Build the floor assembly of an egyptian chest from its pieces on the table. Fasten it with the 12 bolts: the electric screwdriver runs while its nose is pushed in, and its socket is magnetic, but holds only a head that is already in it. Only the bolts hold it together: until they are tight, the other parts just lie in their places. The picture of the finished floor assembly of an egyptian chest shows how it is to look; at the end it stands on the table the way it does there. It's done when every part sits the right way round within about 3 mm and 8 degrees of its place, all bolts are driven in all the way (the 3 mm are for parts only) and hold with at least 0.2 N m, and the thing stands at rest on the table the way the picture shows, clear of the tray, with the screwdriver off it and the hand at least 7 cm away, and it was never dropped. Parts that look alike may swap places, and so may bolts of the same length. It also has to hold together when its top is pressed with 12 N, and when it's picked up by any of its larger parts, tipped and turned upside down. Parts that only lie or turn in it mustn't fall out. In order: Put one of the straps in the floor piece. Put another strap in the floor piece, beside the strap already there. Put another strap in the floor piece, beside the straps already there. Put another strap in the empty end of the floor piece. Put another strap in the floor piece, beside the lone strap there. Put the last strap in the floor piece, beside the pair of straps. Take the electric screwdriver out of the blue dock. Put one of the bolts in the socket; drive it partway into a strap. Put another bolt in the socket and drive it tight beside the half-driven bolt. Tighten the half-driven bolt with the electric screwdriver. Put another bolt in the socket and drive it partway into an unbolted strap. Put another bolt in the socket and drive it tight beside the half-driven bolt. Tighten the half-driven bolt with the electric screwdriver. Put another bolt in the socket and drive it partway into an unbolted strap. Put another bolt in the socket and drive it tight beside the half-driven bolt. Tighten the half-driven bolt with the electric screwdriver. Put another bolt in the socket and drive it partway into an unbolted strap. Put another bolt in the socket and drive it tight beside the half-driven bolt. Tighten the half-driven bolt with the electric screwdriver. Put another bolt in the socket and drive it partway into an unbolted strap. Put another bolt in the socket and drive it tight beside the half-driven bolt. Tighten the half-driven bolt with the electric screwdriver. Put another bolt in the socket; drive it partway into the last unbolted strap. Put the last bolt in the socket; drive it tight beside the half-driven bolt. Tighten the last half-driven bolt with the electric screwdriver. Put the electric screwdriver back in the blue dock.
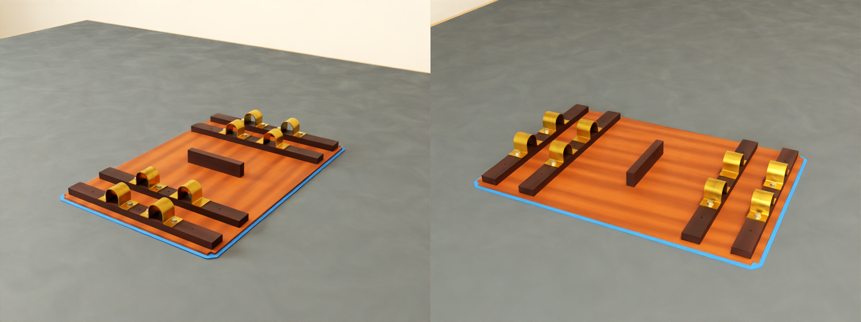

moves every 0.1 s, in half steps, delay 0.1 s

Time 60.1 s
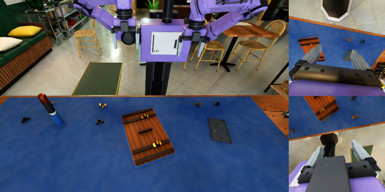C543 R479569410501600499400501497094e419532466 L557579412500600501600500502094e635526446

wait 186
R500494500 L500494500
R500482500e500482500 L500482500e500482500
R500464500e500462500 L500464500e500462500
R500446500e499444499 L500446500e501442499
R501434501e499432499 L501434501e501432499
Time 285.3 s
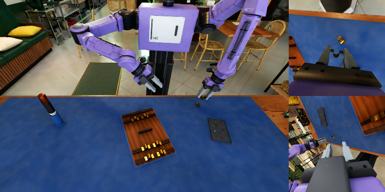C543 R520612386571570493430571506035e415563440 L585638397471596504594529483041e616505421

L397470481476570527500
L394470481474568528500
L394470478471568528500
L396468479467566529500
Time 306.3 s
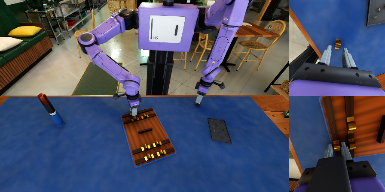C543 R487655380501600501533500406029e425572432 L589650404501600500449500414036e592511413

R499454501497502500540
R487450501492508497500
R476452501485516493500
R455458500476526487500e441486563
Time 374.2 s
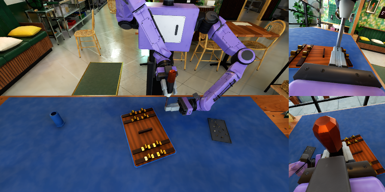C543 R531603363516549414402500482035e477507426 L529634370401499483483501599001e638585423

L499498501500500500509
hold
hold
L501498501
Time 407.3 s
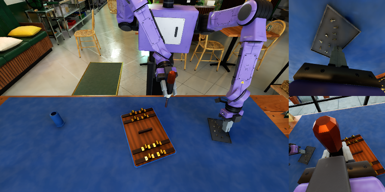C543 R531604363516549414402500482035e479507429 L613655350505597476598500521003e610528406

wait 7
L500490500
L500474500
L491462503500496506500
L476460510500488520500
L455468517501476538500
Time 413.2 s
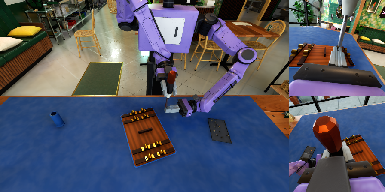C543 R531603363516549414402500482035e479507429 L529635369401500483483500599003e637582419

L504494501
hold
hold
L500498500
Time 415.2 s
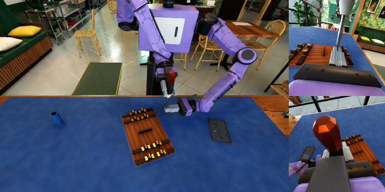C543 R531604363516549414402500482035e479507429 L529636370401499483483501599002e637583419

L499490501
L499490501
L499486501
L500486503
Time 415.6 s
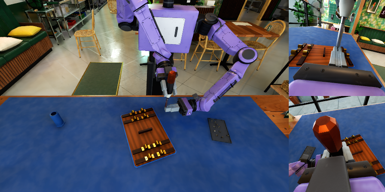C543 R531603363516550415402500482035e479507429 L529635370401500483483500599002e638582419

L501486501
L501486501
L500486500
hold
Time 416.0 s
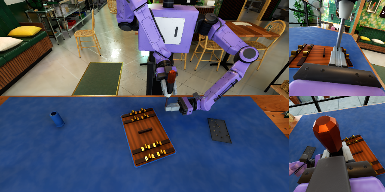C543 R531603363516549415402501482035e479506429 L529633370401500483483500599002e639581420

hold
hold
L499496501
L499502501
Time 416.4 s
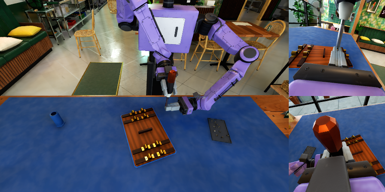C543 R531603363516549415402500482035e479506429 L529633370401500483483500599003e639581419

L499508501
hold
hold
hold
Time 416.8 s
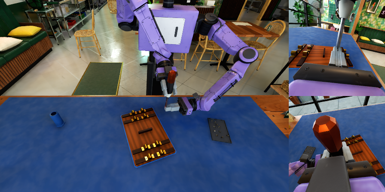C543 R531603363516549415402500482035e479506429 L529634370401499483483501599001e638582419

hold
hold
hold
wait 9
L500498500499500501514
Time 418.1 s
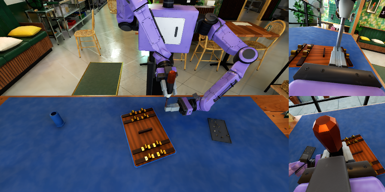C543 R531603363516549415402500482035e479507429 L529634370401500483483500599001e638582419

L500498500499500501509
hold
hold
hold
hold
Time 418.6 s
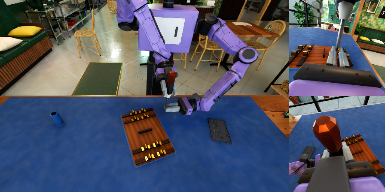C543 R531604363516549415402500482035e479507429 L529634370401499483483501599011e638582419

L501502501
L504504501
L508508503
R499494501 L517512506
R499492499 L530512507
R496490493 L547510510
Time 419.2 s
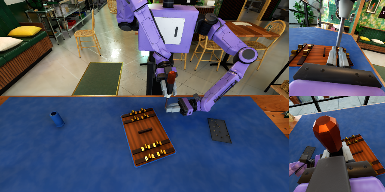C543 R531603362516549414402500482035e479507429 L531636371401499483483501599010e639582420

R489494477500498500500 L554508509501500499500
R476502450500496500500 L548506500503500494500
R464514423500492500500 L526508483502500487500
R453524403500490500500 L493512465503502477500
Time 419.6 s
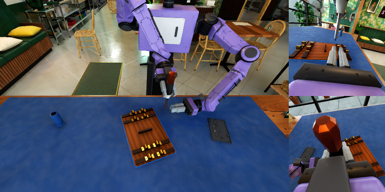C543 R529603357517549415402500481035e475508427 L539637371402501483483500598010e643580422

R446530391500490500500 L462514447504502470500
R442532386500490500500 L443518436505500465500
R443532385500490500500 L430518432506500460500
R443532385500488500500 L426520430506500460500
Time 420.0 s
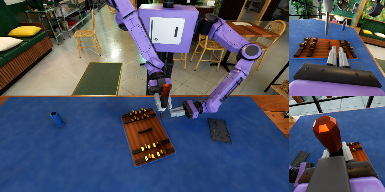C543 R522608341521549416403500476035e469515422 L535639364402515484484500599010e638576417

R444532384499488499500 L427520431506500460497
R443532385497490500500 L434524439505498465500
R447534392497490500500 L442528450504498470500
R456536409499492501500 L452534466503498480500
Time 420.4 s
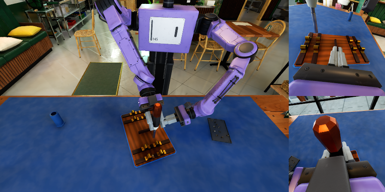C543 R512614318528549417405500469035e461532415 L522644351409539485484500599005e618568404

R468538433 L463538477502500487500
R479538462 L472540488
R490536484499498499500 L477538494
R496530496 L484532498
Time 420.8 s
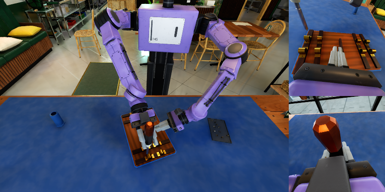C543 R507621307530549418406500466035e459544412 L515651347412546486484500599005e608571402

R497520500 L490520499
R499510501 L496510501
hold
hold
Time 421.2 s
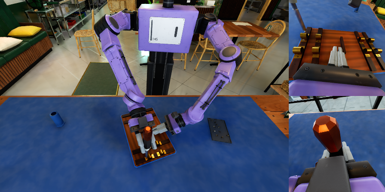C543 R506625307531549418406500465035e458547412 L514654347412546486484500599005e606574403

hold
hold
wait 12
R500500503
R500502503
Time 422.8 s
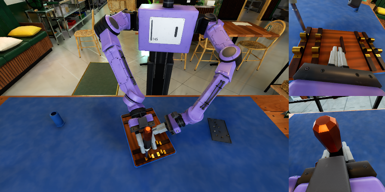C543 R506625307531549418406500465035e458547412 L514655347412546486484500599005e606574403

R500506503
R499506501
R499506501
R499506501
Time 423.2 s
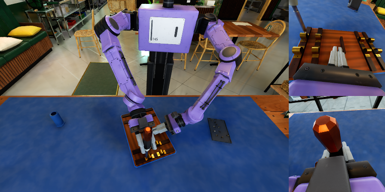C543 R506626307531549418406500465035e458549412 L514655347412546486484500599005e606574403

R500506503
R501506501
R501504501
R501504501
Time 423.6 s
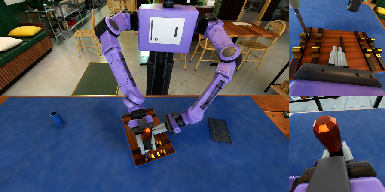C543 R506628307531549418406500465035e458550412 L514654347412546486484500599005e606574403

hold
R501504501
R501504501
hold
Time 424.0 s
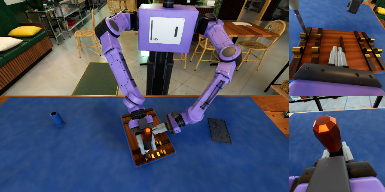C543 R506628307531548418406500465035e459550412 L514654347412546486484500599005e606574403

hold
hold
hold
hold
hold
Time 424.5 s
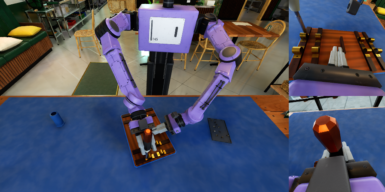C543 R507629307531549418406500465035e459550412 L514655347412546486484500599005e606574403

R500498503
R499502501
R499504501
R500504500
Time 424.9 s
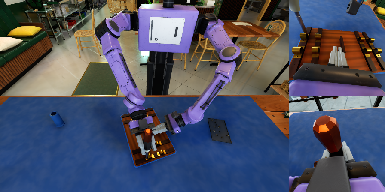C543 R507629307531548418406500465035e458551412 L514654347412546486484500599005e606574403

R501504499
hold
R503502497
R501502496
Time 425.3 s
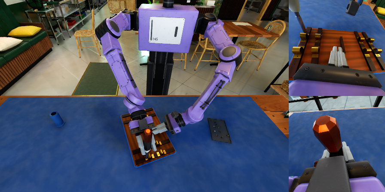C543 R507629307531549418406500465035e459551412 L514654347412546486484500599005e606574403

hold
hold
hold
hold
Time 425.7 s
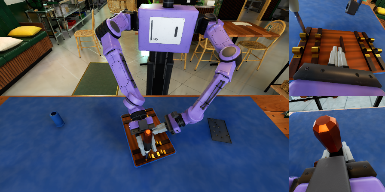C543 R507629307531549418406500465035e459551412 L514654347412546486484500599005e606574403

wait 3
R501502501
R499502504
R497502506
R497502506
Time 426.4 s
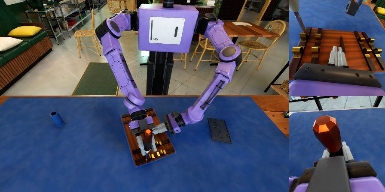C543 R507629307531548418406500465035e459551412 L514654347412546486484500599005e606574403

R497502506
R497504506
R497504506
hold
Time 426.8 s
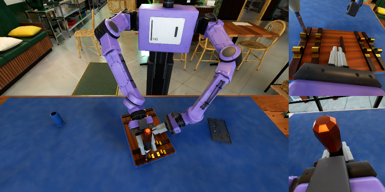C543 R507629307531547417406500465035e458552412 L514654347412546486484500599005e606574403

hold
hold
hold
hold
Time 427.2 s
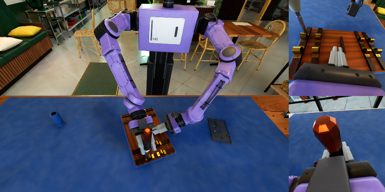C543 R506629307531547417406500465035e457552412 L514654347412546486484500599005e606574403

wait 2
R500504500
R500504497 L499500499
R501506499 L499504499
R500508500 L499508499
R500512500 L499510499
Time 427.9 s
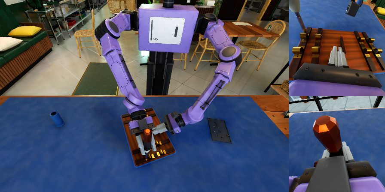C543 R507629307531548418406500465035e458552412 L514655347412546486484500599005e605574403

R500512500 L500508497
L501508499
L501508499
R499508501 L499508499
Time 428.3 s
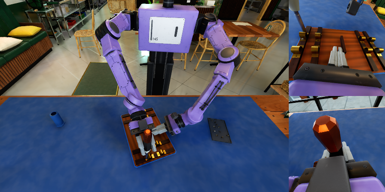C543 R507630307531548418406500465035e459552412 L514656347412546486484500599005e605575403

L499506499
L499506499
hold
hold
